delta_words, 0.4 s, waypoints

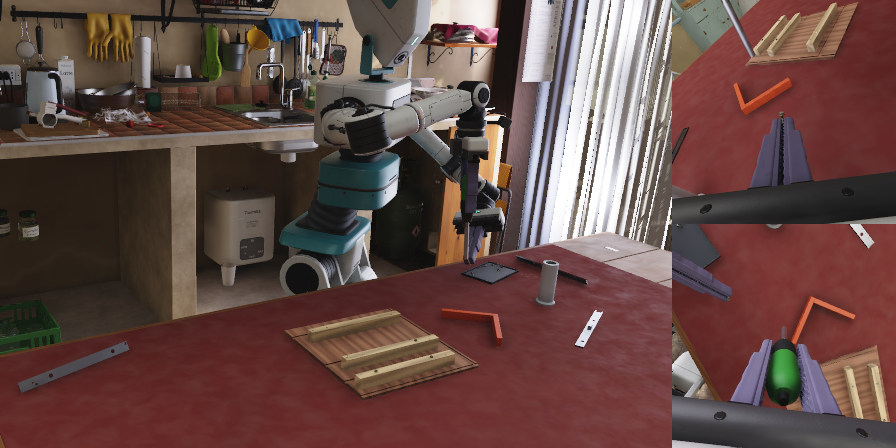R 335 443 1640, 6 100 -6, 10 -7 -99, 30. L 378 614 1763, -28 47 -84, -86 27 43, 2. Base. Camera 702, 2 29 96, 100 -5 0

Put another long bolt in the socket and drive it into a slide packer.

R right 3 up 25 away 50 tipaway 2 ccw 5 tipleft 3 close 30 L left 22 up 6 near 24 tipnear 10 ccw 3 tipleft 13 open 2 B500500500
